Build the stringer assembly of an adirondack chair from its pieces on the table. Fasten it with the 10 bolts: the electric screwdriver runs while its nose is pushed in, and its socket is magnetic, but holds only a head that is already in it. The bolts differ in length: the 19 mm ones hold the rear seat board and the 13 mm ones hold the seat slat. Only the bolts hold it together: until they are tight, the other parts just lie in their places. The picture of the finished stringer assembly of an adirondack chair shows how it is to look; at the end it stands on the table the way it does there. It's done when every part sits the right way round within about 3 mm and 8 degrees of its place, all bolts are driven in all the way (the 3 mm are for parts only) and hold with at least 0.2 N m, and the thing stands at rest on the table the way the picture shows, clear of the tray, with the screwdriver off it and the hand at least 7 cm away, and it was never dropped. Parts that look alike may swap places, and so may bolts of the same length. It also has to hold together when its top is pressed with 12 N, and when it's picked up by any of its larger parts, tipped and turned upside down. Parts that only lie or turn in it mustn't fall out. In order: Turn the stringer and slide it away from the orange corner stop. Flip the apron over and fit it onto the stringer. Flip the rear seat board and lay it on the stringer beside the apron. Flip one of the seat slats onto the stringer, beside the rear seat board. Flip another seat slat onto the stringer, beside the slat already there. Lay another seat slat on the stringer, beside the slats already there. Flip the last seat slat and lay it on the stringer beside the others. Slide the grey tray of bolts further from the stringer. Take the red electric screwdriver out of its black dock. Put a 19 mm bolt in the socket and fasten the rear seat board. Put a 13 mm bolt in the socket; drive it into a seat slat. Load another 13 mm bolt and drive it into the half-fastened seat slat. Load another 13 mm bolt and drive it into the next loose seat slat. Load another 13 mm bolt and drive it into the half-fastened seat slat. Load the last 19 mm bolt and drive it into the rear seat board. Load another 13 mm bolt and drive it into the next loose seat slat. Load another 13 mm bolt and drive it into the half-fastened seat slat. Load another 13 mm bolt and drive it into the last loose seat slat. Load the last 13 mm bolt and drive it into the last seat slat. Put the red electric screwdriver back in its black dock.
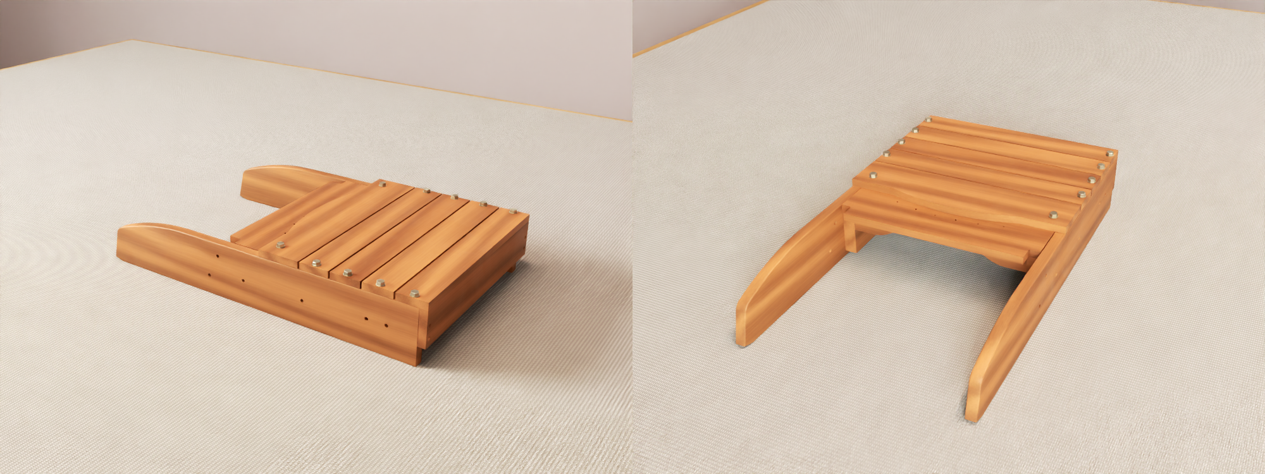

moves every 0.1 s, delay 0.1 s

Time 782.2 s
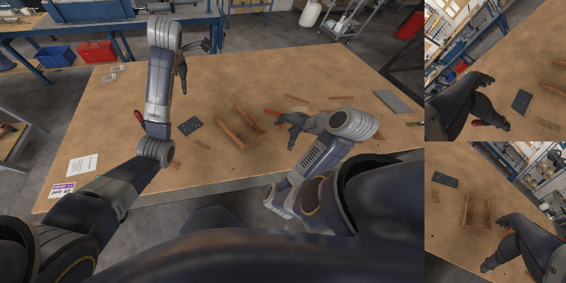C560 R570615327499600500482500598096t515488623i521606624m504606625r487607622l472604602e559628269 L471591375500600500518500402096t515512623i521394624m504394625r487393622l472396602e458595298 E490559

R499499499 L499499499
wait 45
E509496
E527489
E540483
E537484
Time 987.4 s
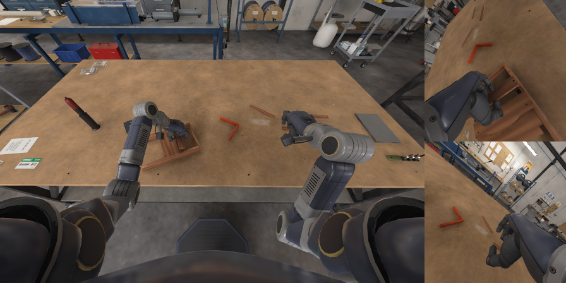C556 R569605331499594534500466594021t517522606i517572608m506544574r490540566l479539560e566632252 L459651353485599499408486463009t518469605i517434607m506455563r489457556l478458551e428621275 E500555

hold
hold
hold
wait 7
L500501499
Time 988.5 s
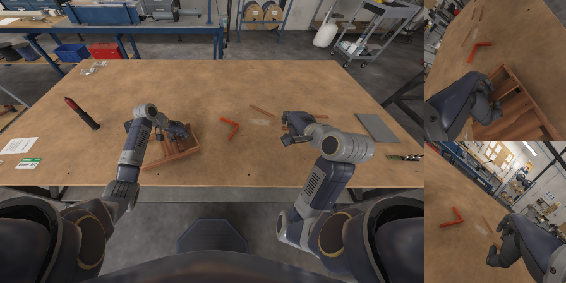C556 R569605331499594534500466594021t517522606i517572608m506544574r490540566l479539560e566632252 L458652353485599499408486463009t518469605i517434607m506455563r489457556l478458551e427621275 E500555

L499503499501500500500
L498506499
L498507500501501500500
L499506499501501500500
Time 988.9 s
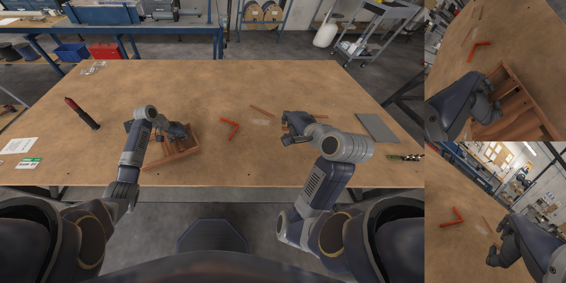C556 R569605331499594534500466594021t517522606i517572608m506544574r490540566l479539560e566632252 L458654353485599500408486463009t518469605i517434607m506455563r489457556l478458551e427622274 E500555

L500505499
L500504499
L500502499
hold
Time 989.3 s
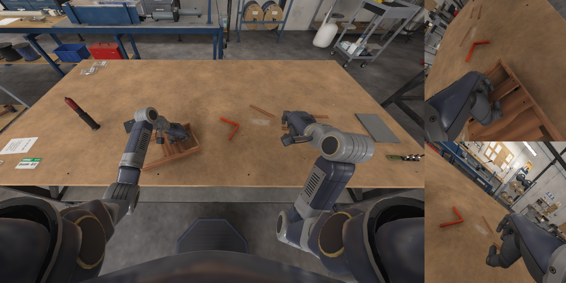C556 R569605331499594534500466594021t517522606i517572608m506544574r490540566l479539560e566632252 L458656353486599501408487464009t518469605i517434607m506455563r489457556l478458551e428622273 E500555

hold
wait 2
Le507502500
hold
hold
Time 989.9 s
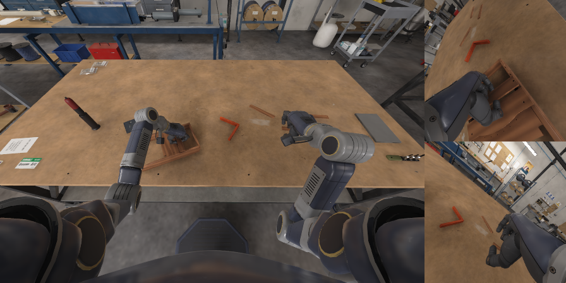C555 R567604336500594534500466594021t517522606i517572608m506544574r490540566l479539560e563631257 L456656359486599501408487464009t518469605i517434607m506455563r489457556l478458551e427622279 E500555

hold
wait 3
Lt500493497i501507497
Lt500499500i500501500
Lt500501500i500499500
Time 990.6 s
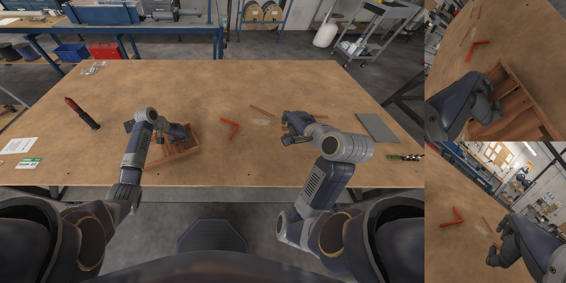C556 R569605331499594534500466594021t517522606i517572608m506544574r490540566l479539560e566632252 L458656353485599501408487463010t518470606i517434607m506455563r489457556l478458551e430623273 E500555

Lt500502501i500498500
Lt500504500i500497500
Lt499507500i499494500m500500502r500501501l500501501
Lt499510500i499492500m500501506r500501502
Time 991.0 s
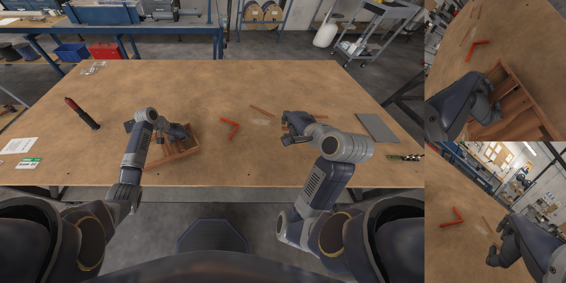C556 R569605331499594534500466594021t517522606i517572608m506544574r490540566l479539560e566632252 L458656353486599501408487463015t518473606i517431608m506455563r489457556l478458551e430623273 E500555

Li499495500r500502506l501502505
Lt499504500m500500506r500501504l501501504
Lm500500506r501502504l501501506
Lr500501505
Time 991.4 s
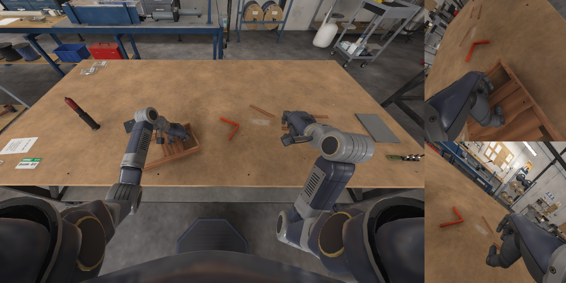C556 R569605331499594534500466594021t517522606i517572608m506544574r490540566l479539560e566632252 L458656353486599501408487463026t516481606i516425608m506456570r490459561l478460555e430623273 E500555

Ll500501504
Lm500500501l500500502
L500497499m500500501r500500502
hold
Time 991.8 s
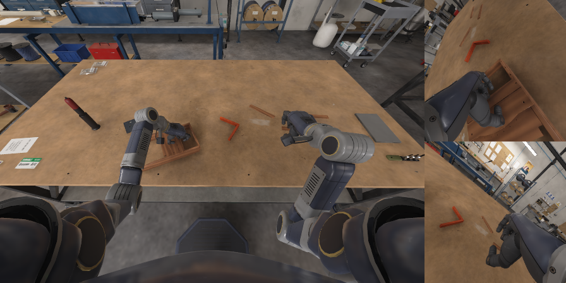C556 R569605331499594534500466594021t517522606i517572608m506544574r490540566l479539560e566632252 L458656353485599501408487463026t516481606i516425608m506456574r490460565l478461559e430623273 E500555

hold
L500499499
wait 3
L498499499
L497499498
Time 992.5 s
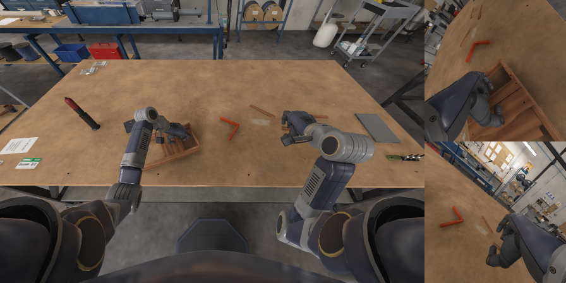C556 R569605331499594534500466594021t517522606i517572608m506544574r490540566l479539560e566632252 L458656353485599501408487464026t516481606i516425608m506456574r490460566l479461560e430623273 E500555

L496499498
L496500497
L497500497
L497499498
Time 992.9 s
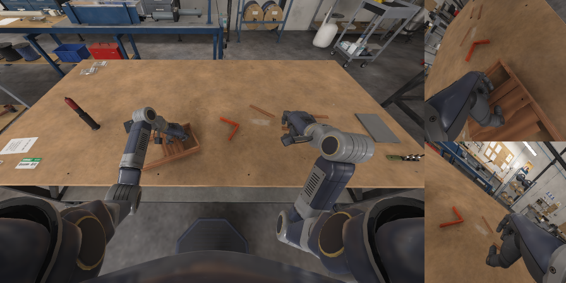C556 R569605331499594534500466594021t517522606i517572608m506544574r490540566l479539560e566632252 L456656352486599501408487464026t516481606i516425608m506456574r490460566l479461560e429623273 E500555

hold
L498499499
L498500498
hold
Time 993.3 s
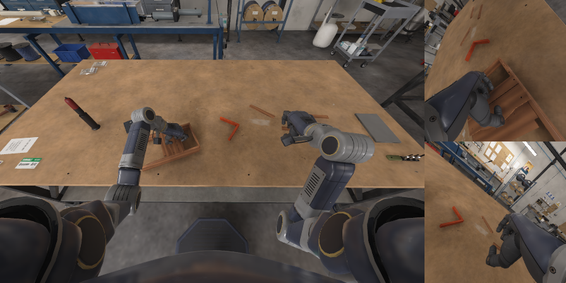C556 R569605331499594534500466594021t517522606i517572608m506544574r490540566l479539560e566632252 L455656352485599501408487463026t516481606i516425608m506456574r490460566l479461560e429623272 E500555

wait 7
L500499499
L502498500
L505496501
L507494502
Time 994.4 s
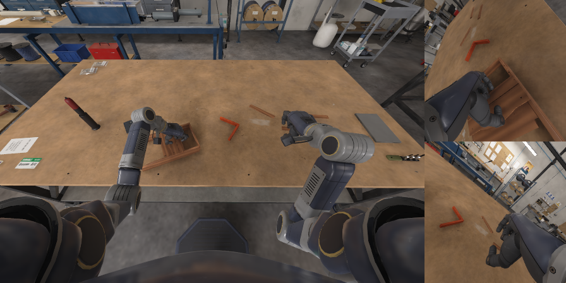C556 R569605331499594534500466594021t517522606i517572608m506544574r490540566l479539560e566632252 L456655352486599500408487464026t516481606i516425608m506456574r490460566l479461560e429623272 E500555

L510492504
L513490506
L518491508
L522493510
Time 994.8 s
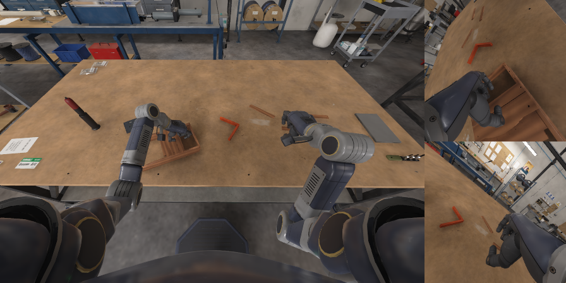C556 R569605331499594534500466594021t517522606i517572608m506544574r490540566l479539560e566632252 L460652354485599501408487463026t516481606i516425608m506456574r490460566l479461560e430622275 E500555

L525494511
L525494511
L521495510501500499500
L516496507
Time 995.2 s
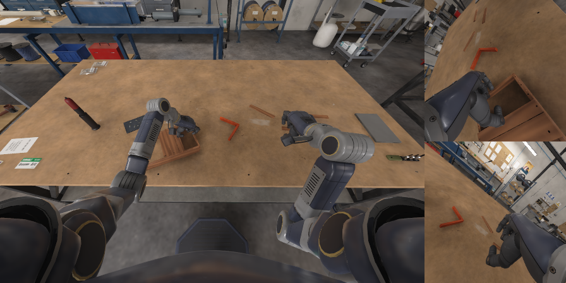C556 R569605331499594534500466594021t517522606i517572608m506544574r490540566l479539560e566632252 L471650360485599500408487464026t516481606i516425608m506456574r490460566l479461560e433619282 E500555

L509498503
hold
hold
hold
Le508502500
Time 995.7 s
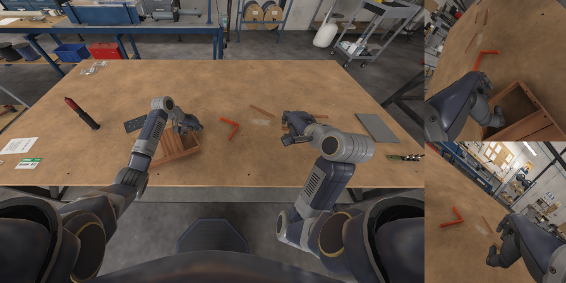C556 R569605331499594534500466594021t517522606i517572608m506544574r490540566l479539560e566632252 L474649361486599501408487463026t516481606i516425608m506456574r490460566l479461560e434617284 E500555

hold
hold
hold
hold
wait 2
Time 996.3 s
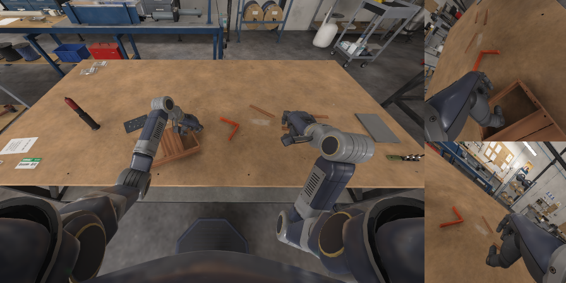C556 R569605331499594534500466594021t517522606i517572608m506544574r490540566l479539560e566632252 L474649361486599501408487463026t516481606i516425608m506456574r490460566l479461560e436618284 E500555

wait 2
L498497498501499500500
L494493496501496499500
L488488491503491497500
L482480486505485496500
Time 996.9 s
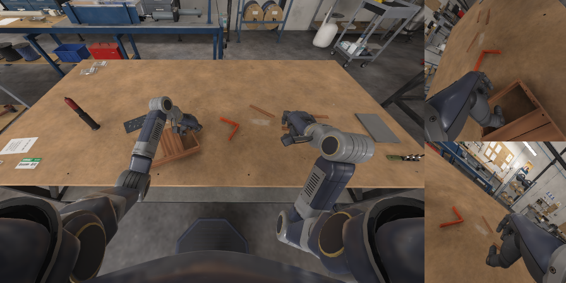C556 R569605331499594534500466594021t517522606i517572608m506544574r490540566l479539560e565632251 L473647360487599502409489459026t516481606i516425608m506456574r490460566l479461560e436619282 E500555

L477474481506480495500
L473470478507478493500
L470468477507476493500
L470467477507476493500
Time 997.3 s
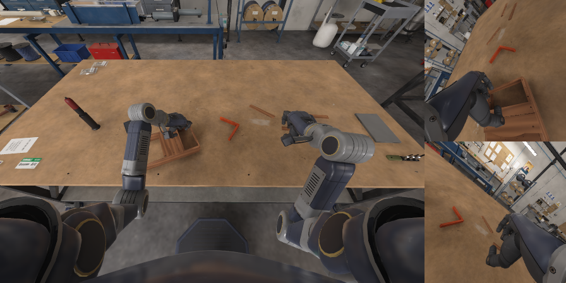C556 R569605331499594534500466594021t517522606i517572608m506544574r490540566l479539560e566632252 L462635352495599510426503433026t516481606i516425608m506456574r490460566l479461560e435626270 E500555

L470468477508476493500
L470469477508475493500
L471468477507475493500
L471468477507476493500
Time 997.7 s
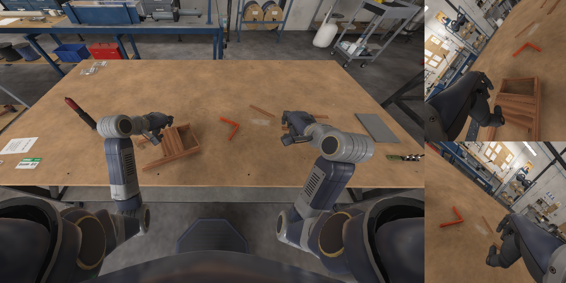C556 R569605331499594534500466594021t517522606i517572608m506544574r490540566l479539560e566632252 L449621343500598521457519412026t516481606i516425608m506456574r490460566l479461560e437631258 E500555

L473470477507477494500
L475473478506479494500
L480477482505482495500
L486484488504488497500
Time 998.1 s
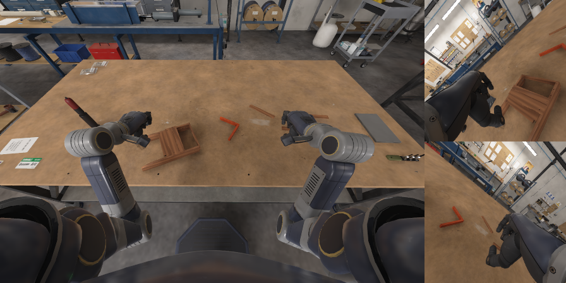C556 R569605331499594534500466594021t517522606i517572608m506544574r490540566l479539560e566632252 L437608334501595531490531406026t516481606i516425608m506456574r490460566l479461560e440632253 E500555

L491490493502493498500
hold
hold
hold
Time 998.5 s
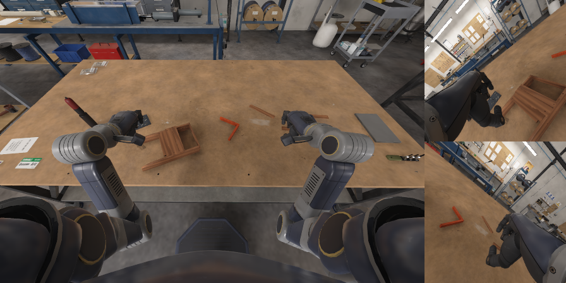C556 R569605331499594534500466594021t517522606i517572608m506544574r490540566l479539560e566632252 L434605332501594534500534406026t516481606i516425608m506456574r490460566l479461560e440632252 E500555

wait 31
B500500501
B501500508
B503500520
B504500532
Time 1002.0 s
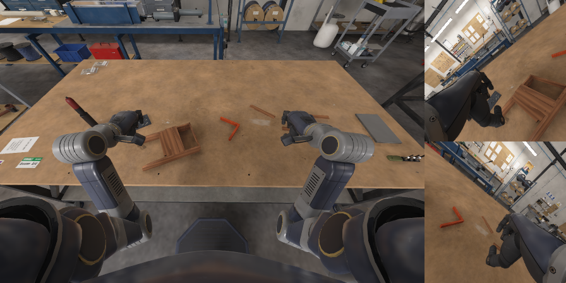C556 R568605331499594534499466594021t517522606i517572608m506544574r490540566l479539560e565632252 L434605331500594534500534406026t516481606i516425608m506456574r490460566l479461560e439632252 E500555

B506500543
B507500553
B508500562
B509500568
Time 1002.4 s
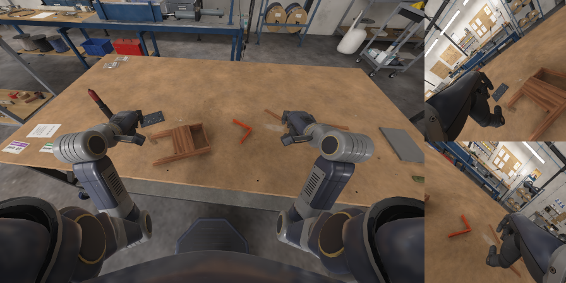C554 R567607339499594534497466594021t517522606i517572608m506544574r490540566l479539560e566634260 L432606336500594534502534406026t516481606i516425608m506456574r490460566l479461560e440634257 E500555

B510500573
B510500576
B510501576
B510501574
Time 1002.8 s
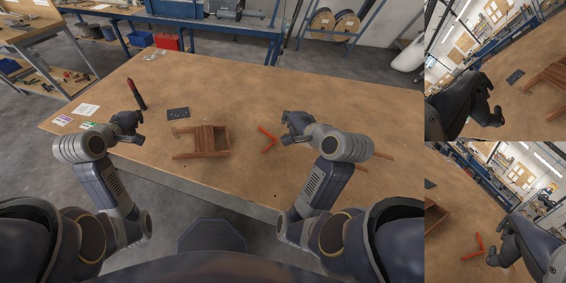C555 R559604340498594534496466594021t517522606i517572608m506544574r490540566l479539560e559631261 L425603336499594534503534406026t516481606i516425608m506456574r490460566l479461560e433631257 E500555

B510500571
B509500566
B508500559
B506500549
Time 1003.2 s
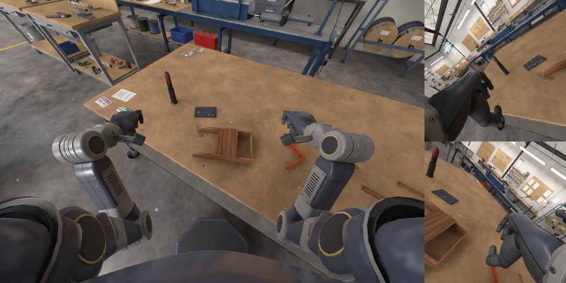C554 R567603340499594534498466594021t517522606i517572608m506544574r490540566l479539560e565631261 L432603339500594534502534406026t516481606i516425608m506456574r490460566l479461560e439631259 E500555

B505500539
B503500527
B502500515
hold
